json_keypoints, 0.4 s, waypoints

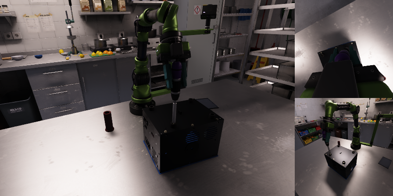R 479 -81 343, 40 -8 -91, -25 -97 -2, 34. Camera 886 -369 524, -83 38 -42, 43 90 -3
{"arm": {"points": [431.6, -70.6, 452.8, 485.9, -54.4, 343.6, 472.5, -107.1, 342.7]}}

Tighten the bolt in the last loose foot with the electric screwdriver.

{"arm": {"points": [431.8, -69.9, 450.7, 482.0, -70.6, 341.3, 476.9, -90.0, 340.9]}}
